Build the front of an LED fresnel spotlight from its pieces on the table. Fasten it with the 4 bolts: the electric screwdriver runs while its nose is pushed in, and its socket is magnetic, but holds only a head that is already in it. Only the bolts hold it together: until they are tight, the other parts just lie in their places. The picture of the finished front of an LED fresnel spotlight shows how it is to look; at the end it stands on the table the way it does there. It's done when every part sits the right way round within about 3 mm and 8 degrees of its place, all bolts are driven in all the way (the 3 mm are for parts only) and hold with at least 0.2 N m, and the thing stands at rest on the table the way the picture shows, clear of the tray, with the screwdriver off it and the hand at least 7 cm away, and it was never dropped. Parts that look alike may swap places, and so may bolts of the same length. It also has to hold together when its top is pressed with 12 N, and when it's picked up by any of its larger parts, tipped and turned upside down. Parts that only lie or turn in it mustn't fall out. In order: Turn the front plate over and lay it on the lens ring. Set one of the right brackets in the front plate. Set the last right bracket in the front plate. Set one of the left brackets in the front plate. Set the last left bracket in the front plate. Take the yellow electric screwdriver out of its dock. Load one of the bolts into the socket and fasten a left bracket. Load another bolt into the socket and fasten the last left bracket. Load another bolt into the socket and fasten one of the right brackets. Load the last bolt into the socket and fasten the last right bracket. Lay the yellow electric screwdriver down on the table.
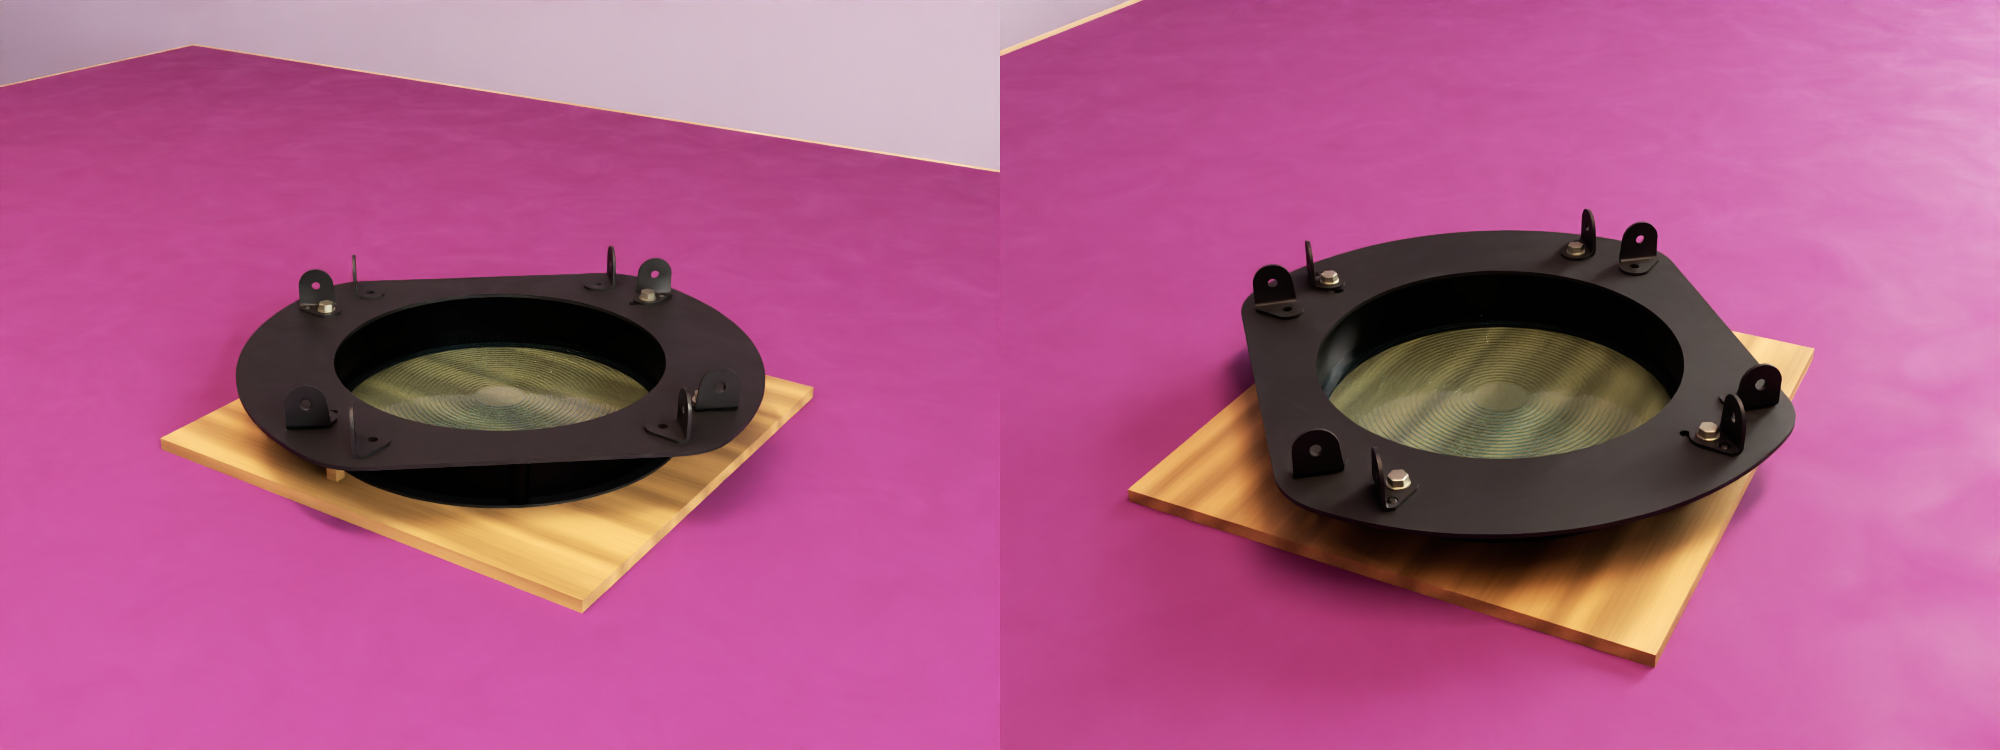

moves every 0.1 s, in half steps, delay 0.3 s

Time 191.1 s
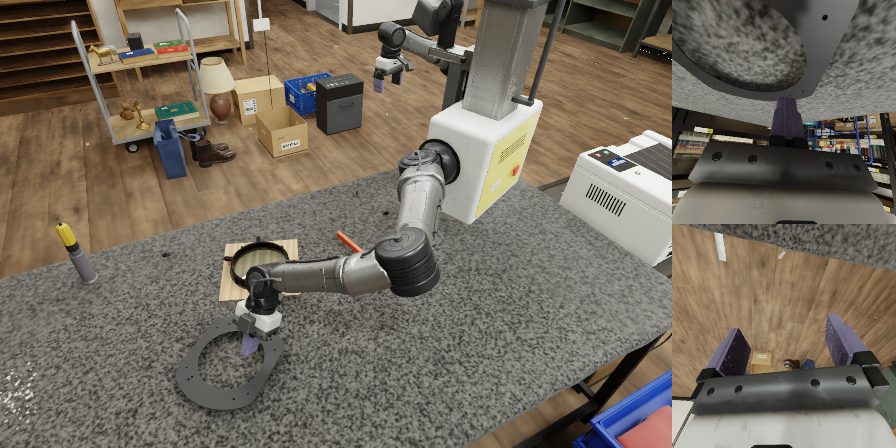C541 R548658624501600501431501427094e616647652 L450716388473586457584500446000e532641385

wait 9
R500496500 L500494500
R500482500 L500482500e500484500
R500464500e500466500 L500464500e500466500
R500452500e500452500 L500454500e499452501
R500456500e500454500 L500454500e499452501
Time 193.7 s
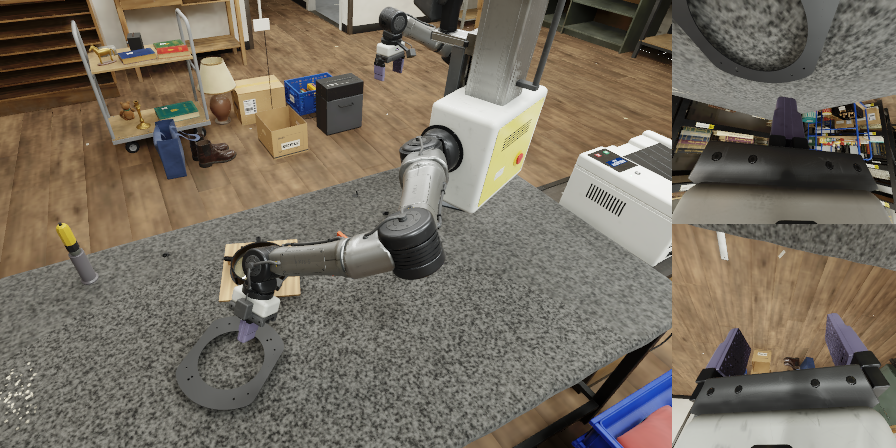C541 R548647624501600501431501427094e616636652 L450704388473586457584500446000e533629386

L473512562514488506500
L468514577517484506500
L467516593520480506500
L463516609522478506500
L464516625524476505500
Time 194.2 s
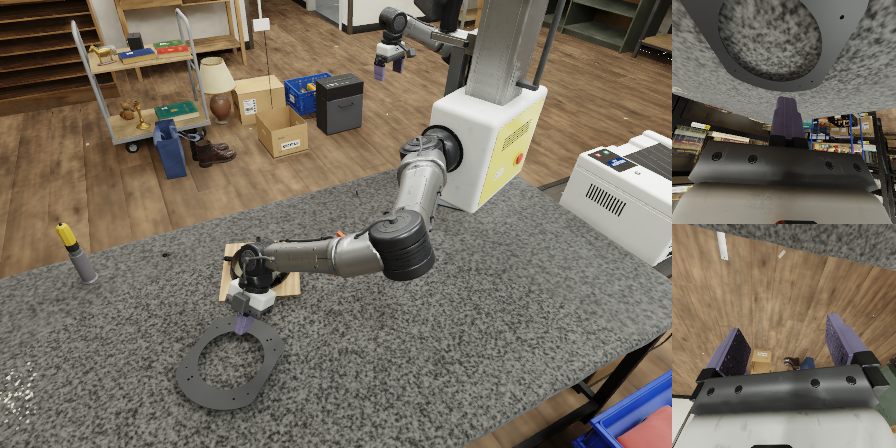C541 R548647624501600501431501427094e616636652 L446705396472588462587506452000e528632386

L467514639525472503500
L474510649527470502500
L480506659527468502500
L489502668527466499500
L498496673527464496500
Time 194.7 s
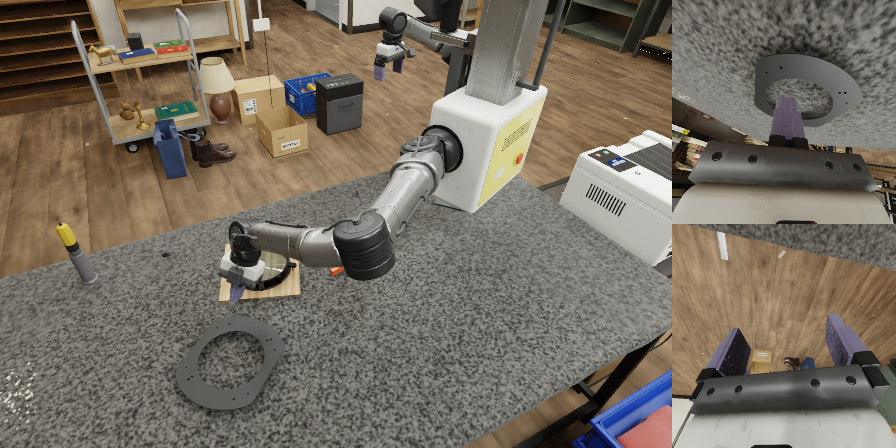C541 R548647624501600501431501427094e616636652 L437709425475593474595518473000e511638393

L507490676526464495500
L518484673524464494500
L531480672520464492500
L541476665517464489500e428510593
L551470658514464489500
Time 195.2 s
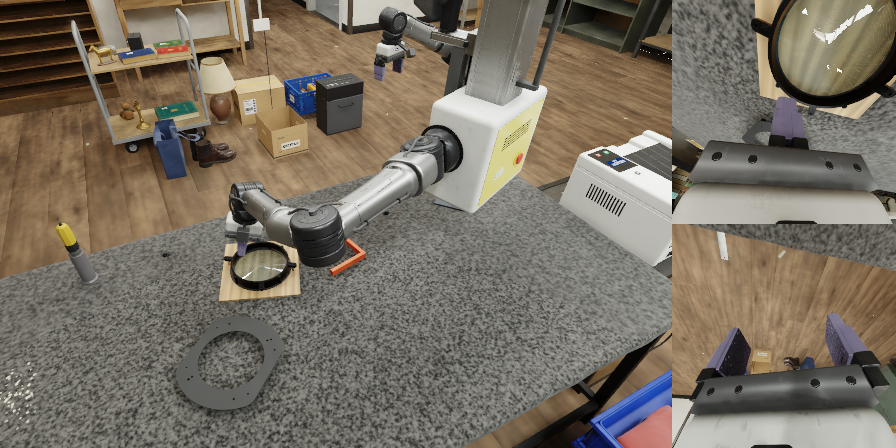C541 R548647624501600501431501427094e616636652 L434709468481598490598520508000e489644408

L557468647512466489500e442500596
L566468636509468489500
L568464623507470490500
L571466609504470493500e465496591
L570468597502474493500
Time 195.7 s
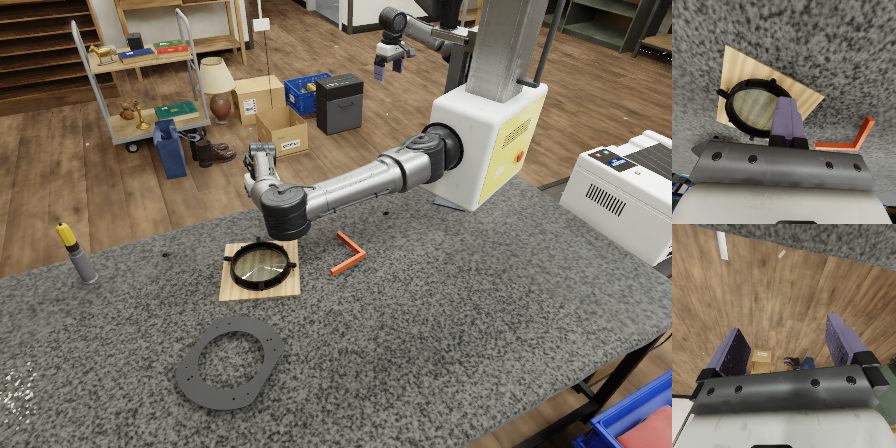C541 R547647624501600501431501427094e616635652 L445703510491600500591509540000e471647432

L569468584502476493500
L563470570500478494500
L558474558499482496500
R500502500 L551478548499486496500
L541482538499488496500
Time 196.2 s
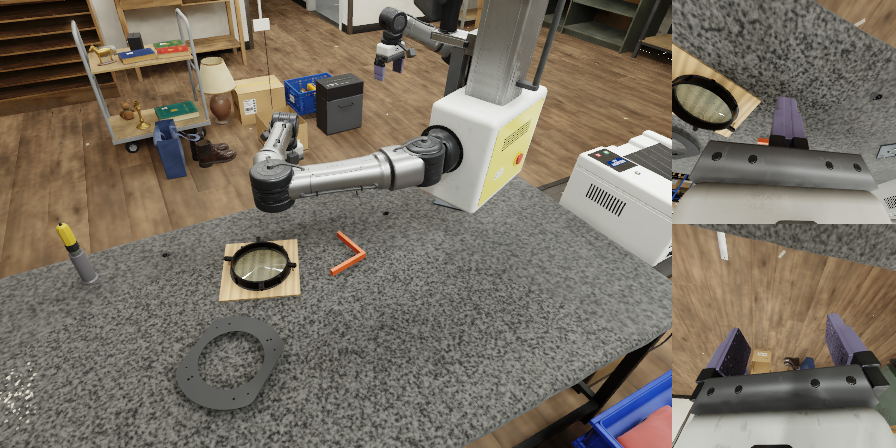C541 R548647624501600501431501427094e616636652 L463694538497600502579501562000e462646455

L533486526499490499500
L522490518499492499500
L512496510
hold
hold
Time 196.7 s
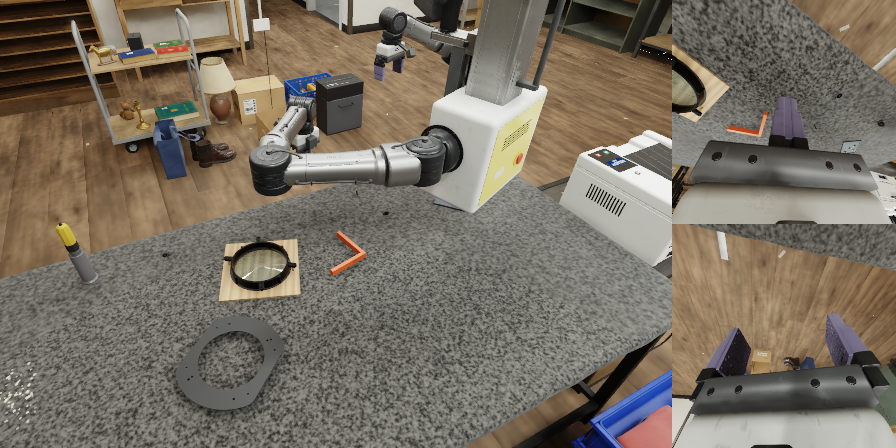C541 R548647624501600501431501427094e616636652 L475688550500600500570500572000e460645469

hold
L500500500
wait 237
L500498500
L500490500
L500480500
L500462500
L501446499e500470500
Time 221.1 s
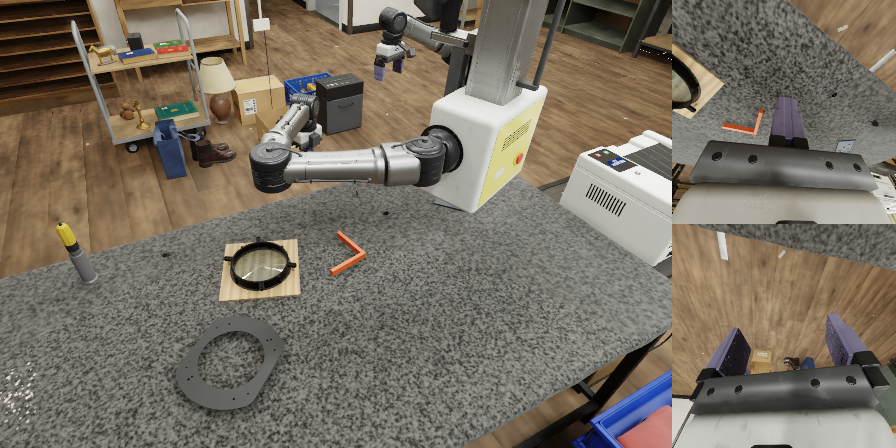C541 R548647624501600501431501427094e616636652 L477688551500600500568500573000e460645471

L501446499
L499462499
L499482501
L500492500
hold
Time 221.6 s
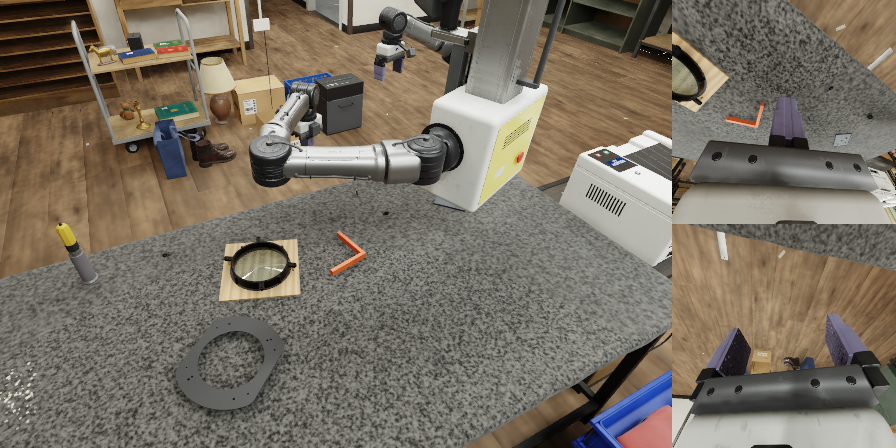C541 R548647624501600501431501428094e616635652 L477677551500600500568500573000e460640471

hold
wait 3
B500500503
B501500507
B501499513
B502499518
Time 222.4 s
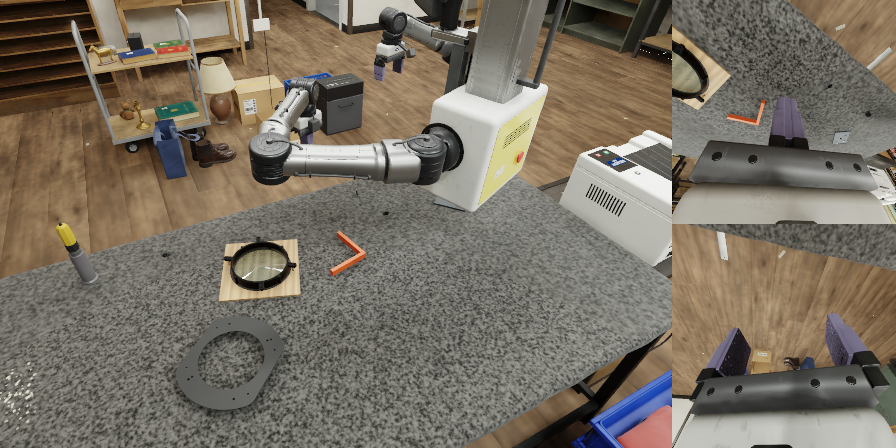C541 R548647624501600501431501427094e616635652 L477675551500600500568500573000e460639471

B502499524
B503499529
B504498534
B505498538
B505498543
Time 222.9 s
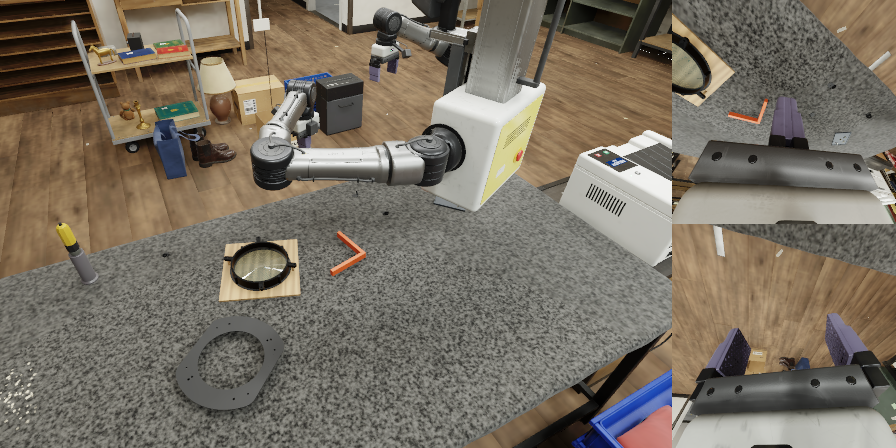C541 R542647622501600501435501424094e608635654 L475675545500600500565500576000e462639465

B505497548
B506496553
B507495557
B508495560
B509494564
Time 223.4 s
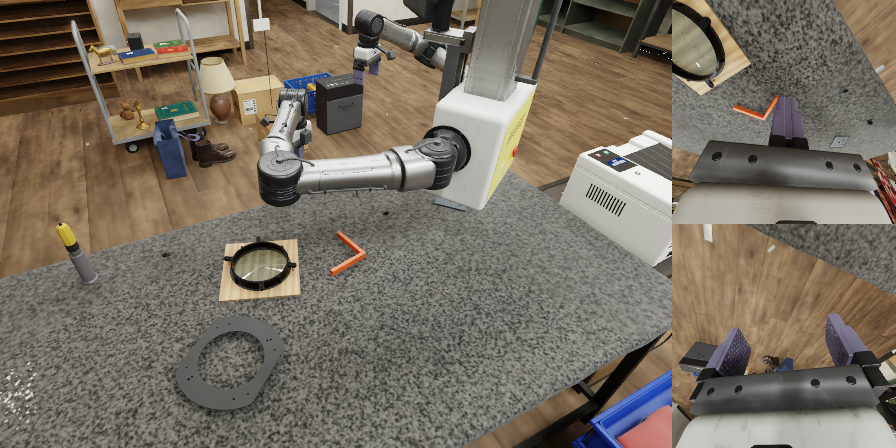C541 R525647615501600501446501416094e587635656 L470675529500600500553500585000e469639448

B510493568
B510491572
B510490575
B510489577
B510487580
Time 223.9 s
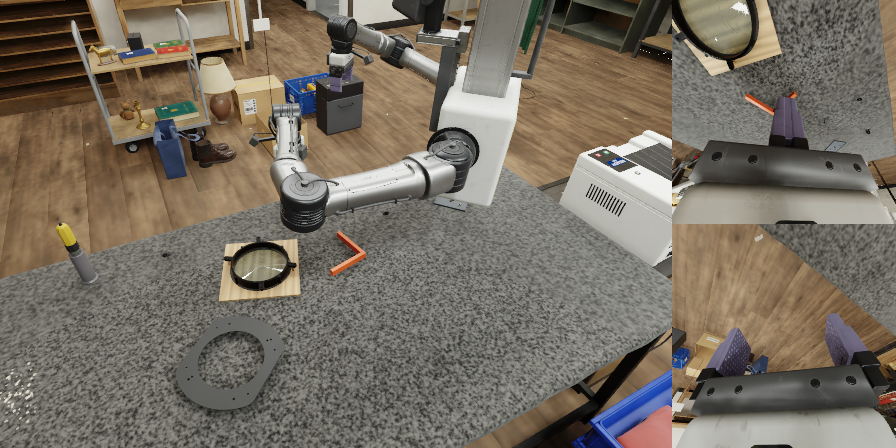C541 R503647600501600501466501406094e554635654 L468675504500600500533500594000e485639425

B510486583
B511484585
B510483587
B509482589
B508481590
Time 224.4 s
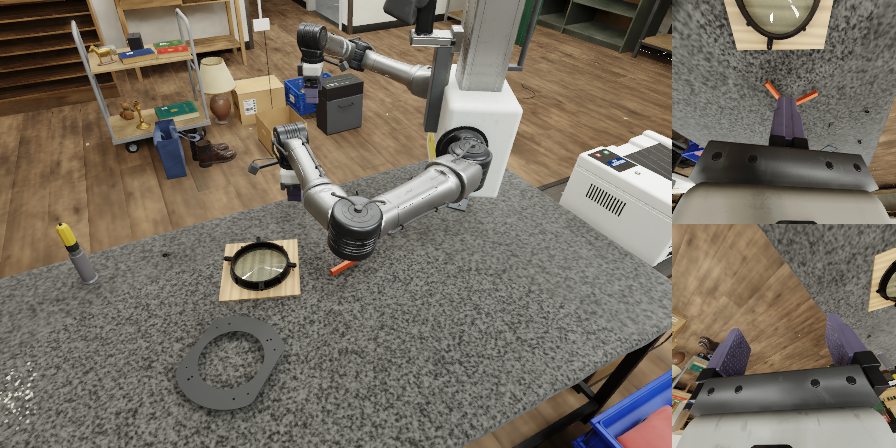C541 R481647578500600501494501400094e515635643 L474675476500600500506500600000e512639405

B507480591
B505479591
B504478592
B503478591
B502478591
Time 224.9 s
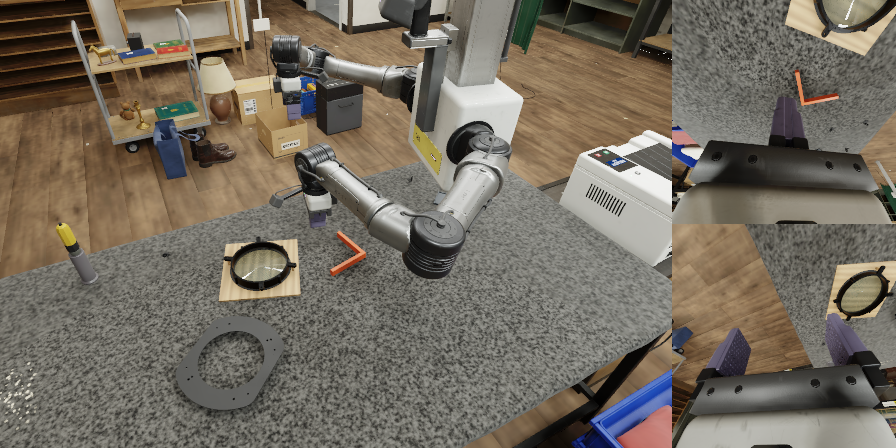C541 R466647549500600501526501403094e477635622 L491675450500600500474500597000e550639394

B500479590
B498479590
B497480588
B496481587
B495482586
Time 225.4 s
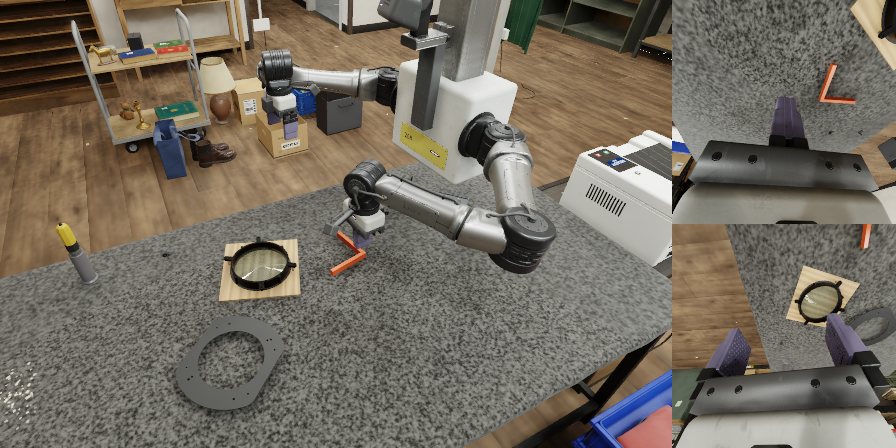C541 R463647518500600501555501417094e451635591 L519675433500600500444500583000e593639399

B495483583
B494485581
B493486579
B493488575
B493489572
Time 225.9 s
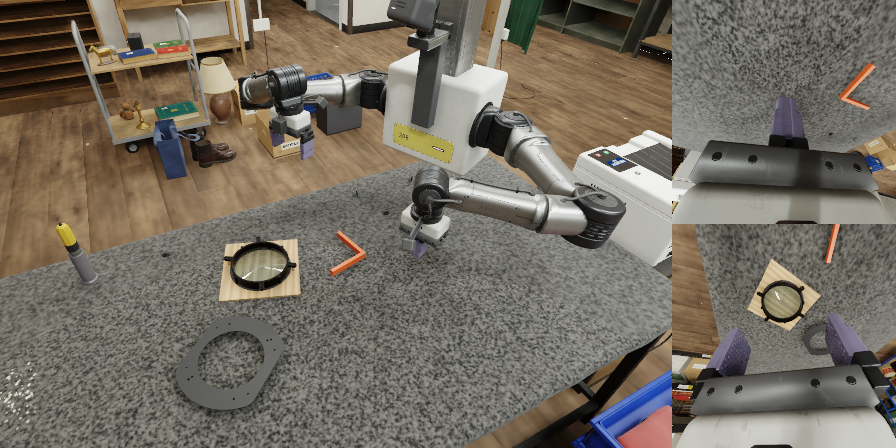C541 R473647491499600501578501438094e439635557 L552675427500600500421500562000e633639417

B493490569
B493491565
B494493561
B494494557
B495495553
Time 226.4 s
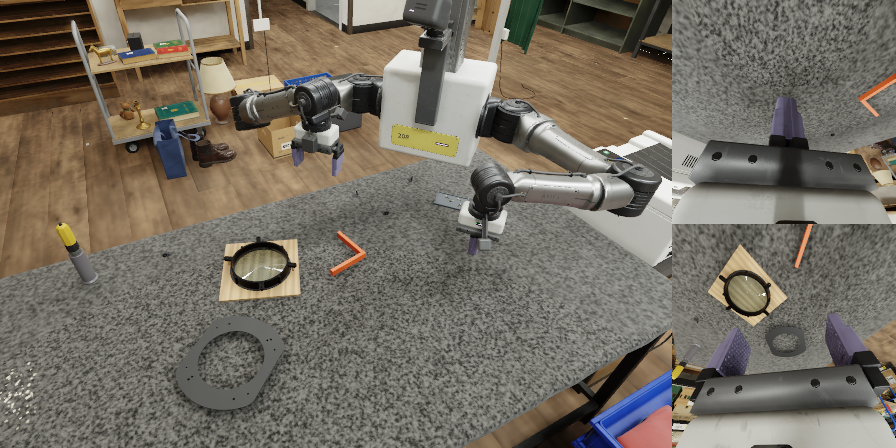C541 R491647471499600501592501461094e440635526 L584675430500600500408500539000e664639443

B495495549
B496496544
B496497539
B497498534
B497498529
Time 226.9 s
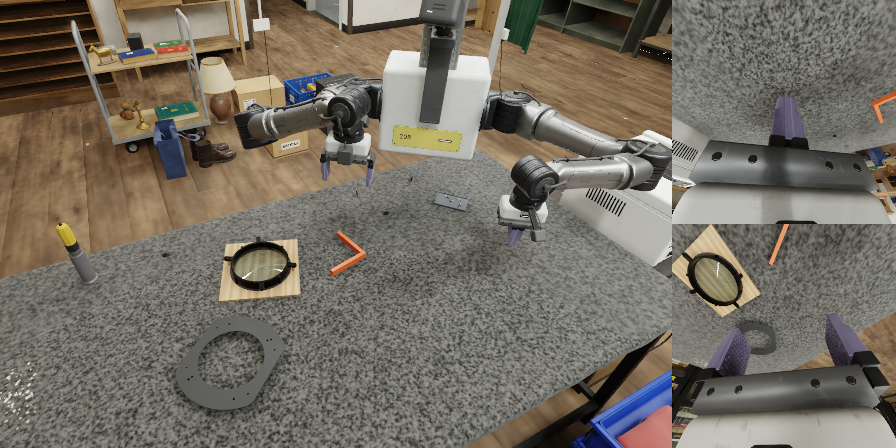C541 R509647460499600500598501480094e448635503 L608675438500600500402500519000e685639466

B498499524
B498499519
B499499514
B499499508
hold
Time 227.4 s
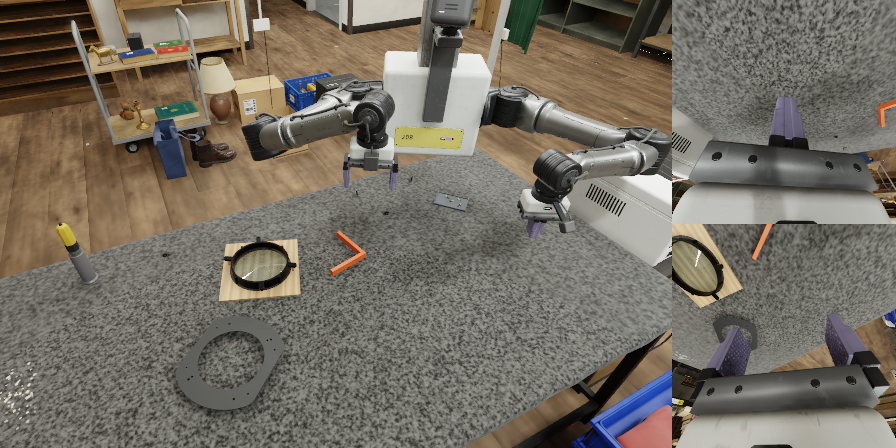C541 R521647454499600500600501492094e456635490 L622675445500600500400500508000e695639482

hold
hold
hold
hold
hold
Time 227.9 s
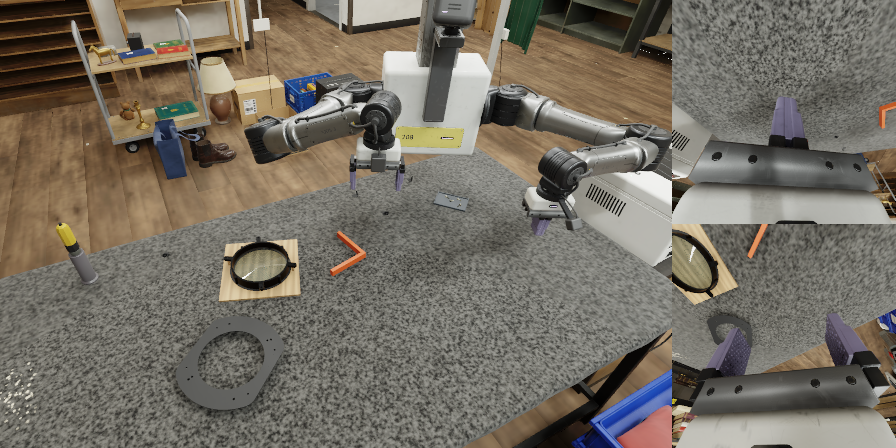C541 R523647453499600500600501494094e458635487 L625675447500600500400500505000e697639485

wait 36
R499500499500500500474
R492508497500496500500e491494508
R480520491500492500500e481488518
R462536483500484500500e465484530
R445552475500476500500e457482541
R433564467500470500500e455484546
R427572464500468500500e461506540
R426570466499466499500
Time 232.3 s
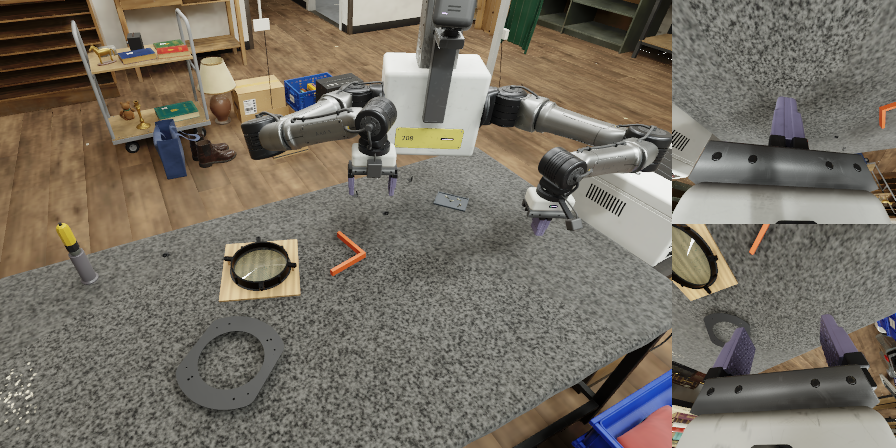C541 R520651451499600500600501500077e454633490 L625675447500600500400500505000e696639485

R429574466500468500500
R430572467500468500500
R429570466499468501500
R427568467499466501500
R429568466500466500500
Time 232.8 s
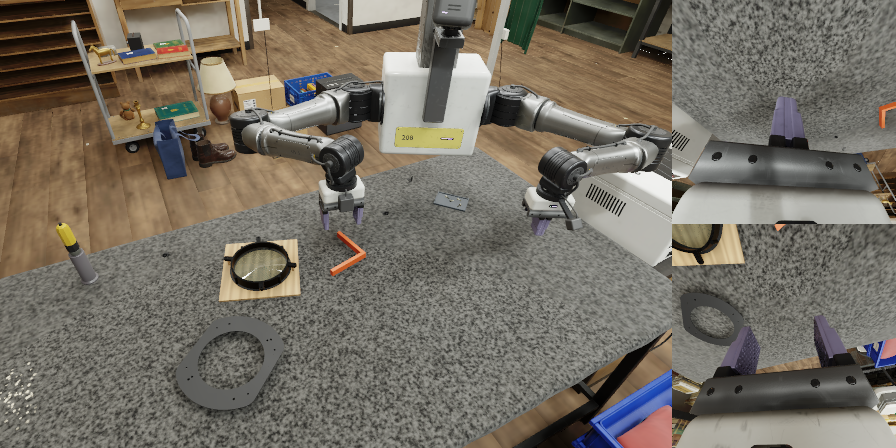C541 R502669443499600500596501528068e444636500 L625675447500600500400500505000e696639485

R429566466500468500500
R427568464499468501500
R427568464499468501500
R429568466500466500500
R430568467499466499500
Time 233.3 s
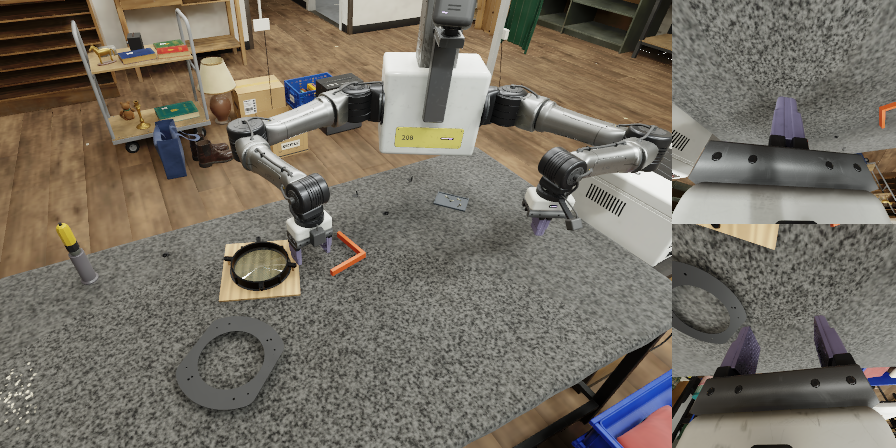C541 R483687434499600500584500555068e441644504 L625675447500600500400500505000e696639485

R431568469497468500500
R430568467499468501500
R429568466499468501500
R432566466500468500500
R437562466500470500500
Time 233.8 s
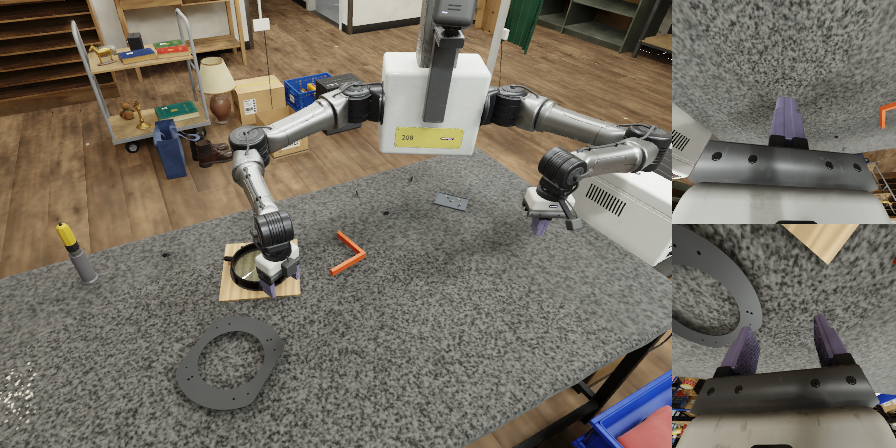C541 R464705425500600499564501577068e441652504 L625675447500600500400500505000e696639485

R453548473499478501500
R472532482497486500500
R487514493499492501500
hold
R500500497500500500500
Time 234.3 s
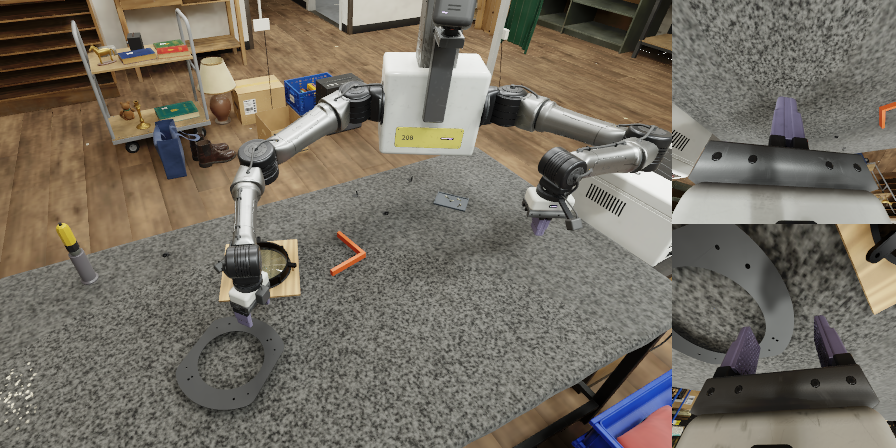C541 R448721417500600500542500591068e448659498 L625675447500600500400500505000e696639485

hold
hold
hold
hold
hold
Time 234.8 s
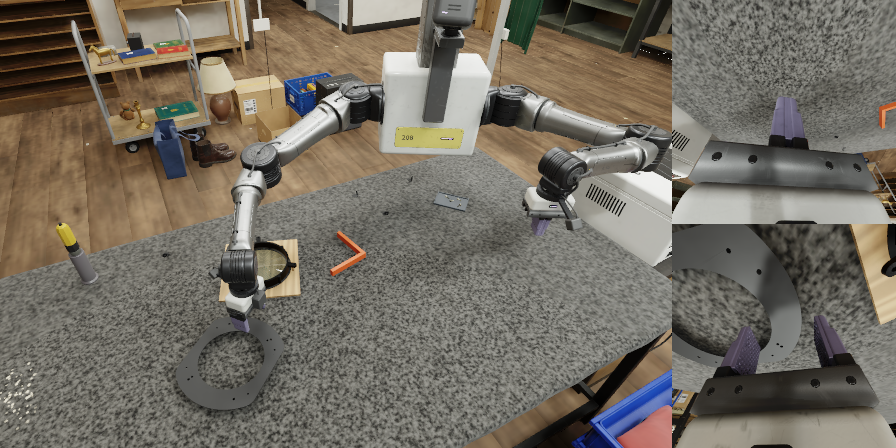C541 R446723416500600499539501592068e449660496 L625675447500600500400500505000e696639485

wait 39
R500506500
R501514501
R503528500
R503538500e510510493
R501542501
R500538500
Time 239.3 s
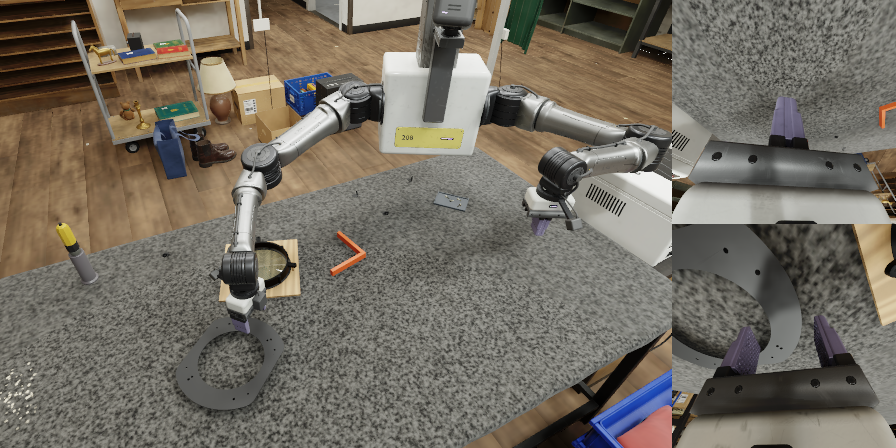C541 R446725416500600499539501592068e450661496 L625675447500600500400500505000e696639485

R500536500
R500530500
R500518500
hold
hold
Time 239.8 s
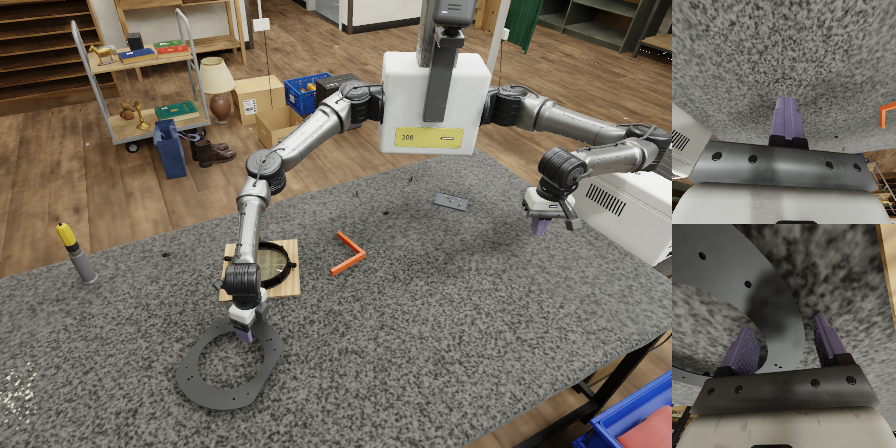C541 R446735416500600499539501592068e452664495 L625675447500600500400500505000e696639485

R500500500500500500460
R500500500500500500460
R500500500500500500460
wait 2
R500500500500500500460
R500500500500500500460
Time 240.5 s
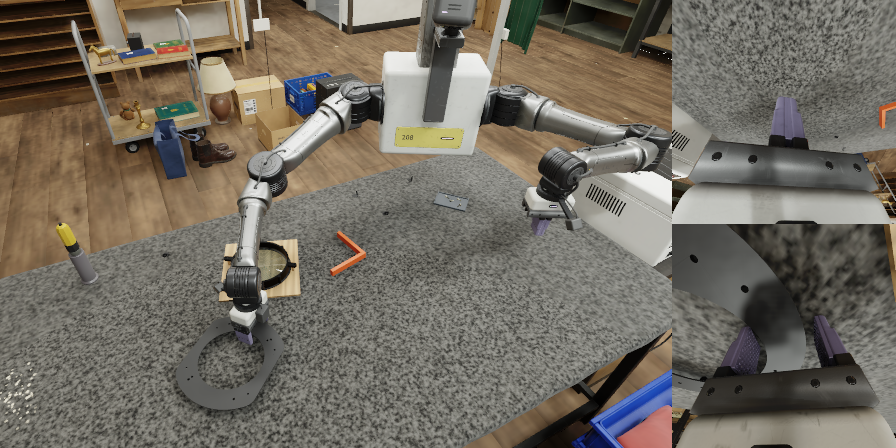C541 R446736416500600499539501592063e453666494 L625675447500600500400500505000e696639485

R501500501500500500490
R501500501500500500490
R500500500500500500490
hold
hold
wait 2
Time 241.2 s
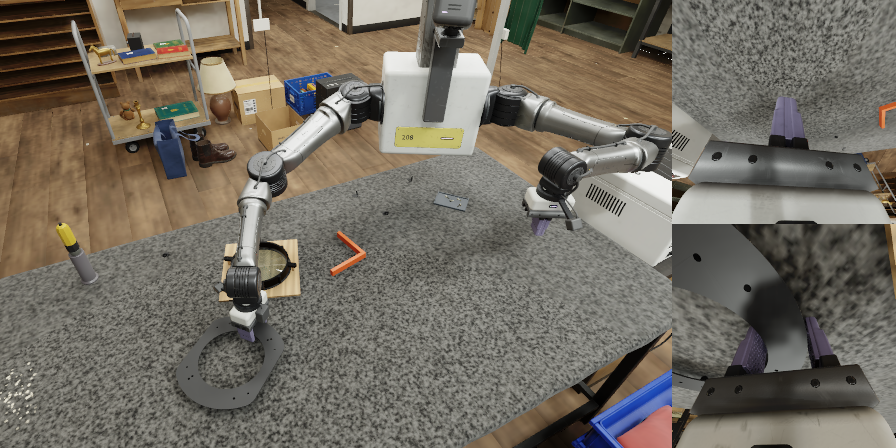C541 R446736416500600499539501592049e453666494 L625675447500600500400500505000e696639485

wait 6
R500492500
R500482500
R501474499
R499470496
R499464496
R497458494496500501500
R499450496
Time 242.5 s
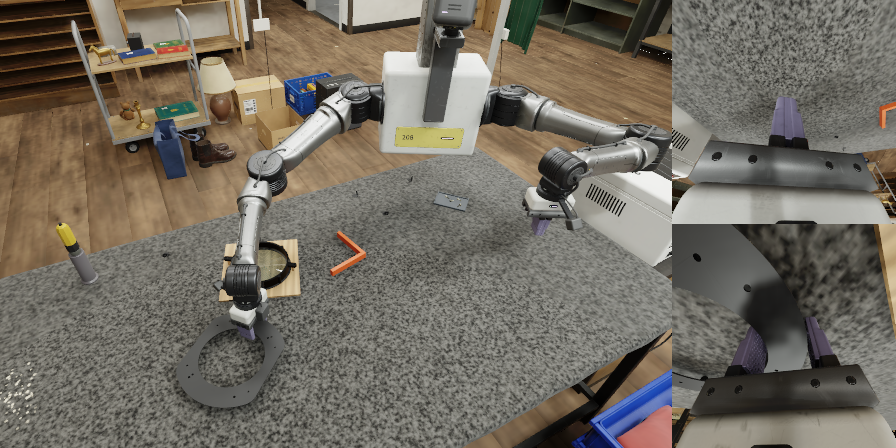C541 R447734417500600501539499592049e453665494 L625675447500600500400500505000e696639485

R499444499
R500440500
R499440499
R497446497
R497450497e491472503
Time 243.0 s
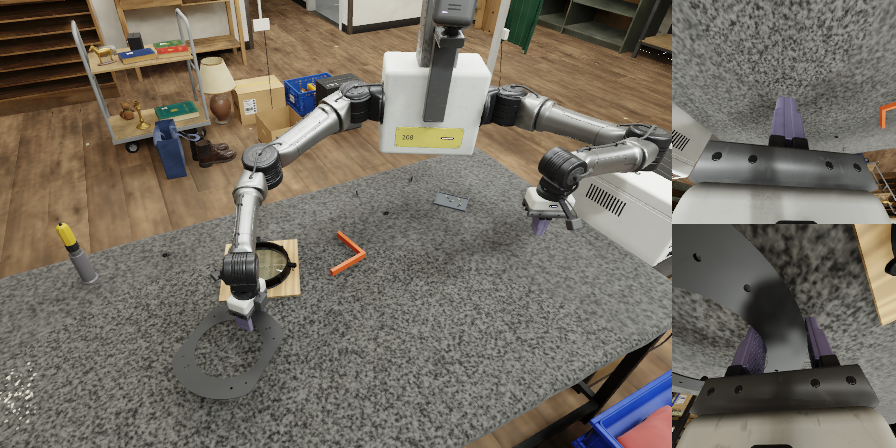C541 R447723417500600500539500592049e450660496 L625675447500600500400500505000e696639485

R497462497
R499474499496500501500
R500490500
hold
R500496497
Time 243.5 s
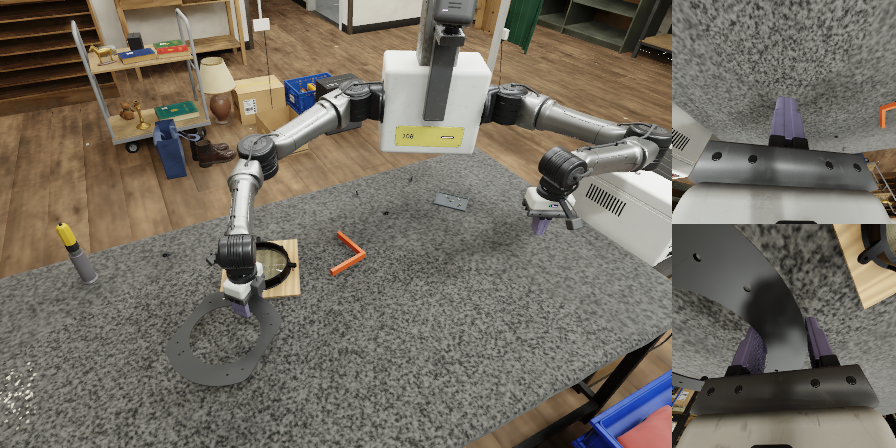C541 R446710416500600500539500592049e447653497 L625675447500600500400500505000e697638485

hold
hold
hold
hold
hold
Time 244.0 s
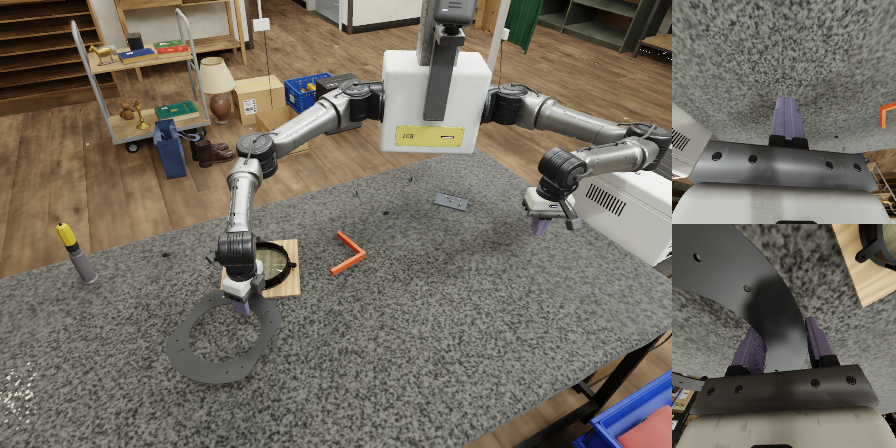C541 R447709417500600499539500592049e447653498 L625675447500600500400500505000e697639485

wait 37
R501494499 L494500497501500504540
R510488499499502499500 L480504491501500518540
R525480501502506493500 L466506488501500530540
R548468504506510486500 L461506485501500535540
R563458509512514480500 L459506486502500537540
R573452508512516478500 L459506486502500537540
R576450508512516475500 L459504486502500537540
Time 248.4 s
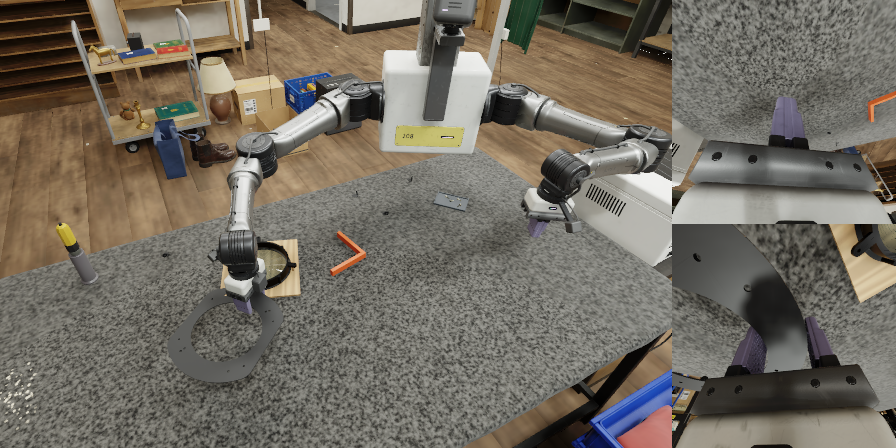C541 R449707417503600501541498591049e447653497 L622676445489599501401489505002e697641486

R578448509512516475500e509488489 L459504486502500537539
R578450509513516476500 L461504485502500537500e500530503
R579450508513516476500e507490490 L461504485502500537500
R578452509513516476500 L459508486502500537500
R575442509512518475500 L461500488502498537500
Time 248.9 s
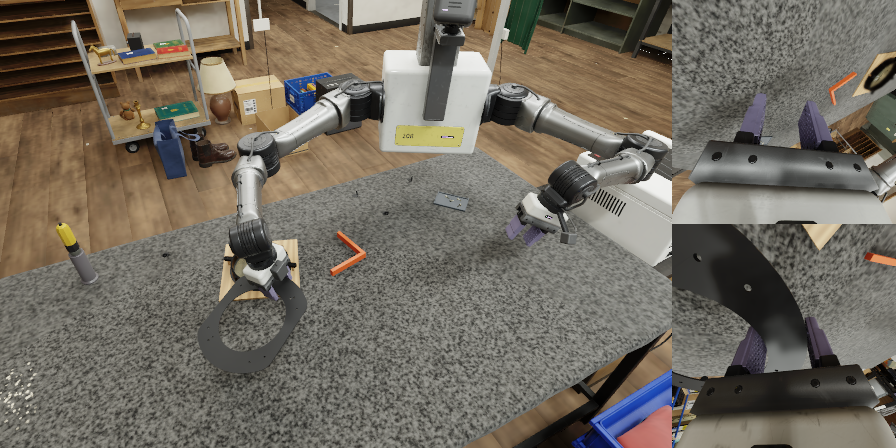C541 R468696420524596512550477583049e449651495 L612677442458591503410458505047e697647487

R575452509512516475500 L461508488502500537500
R580448509513516473500 L462502486502500537500
R580448509513516476500e506496492 L464502485502500537500
R576446508513516476500 L465502484502500537500
R573448508513518476500 L464502485502500537500
